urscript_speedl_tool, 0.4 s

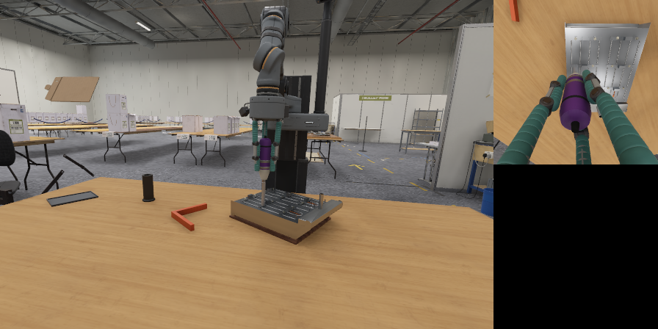R 57 136 692, 0 100 0, -2 0 100, 36. Base. Camera 1086, 0 19 98, 100 -2 0

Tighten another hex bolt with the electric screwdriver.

speedl(in_tool([0.001, 0.001, -0.007, 0.00, 0.00, 0.00]), a=5)
rq_move(254)
set_base([0.000, 0.000, 0.000])
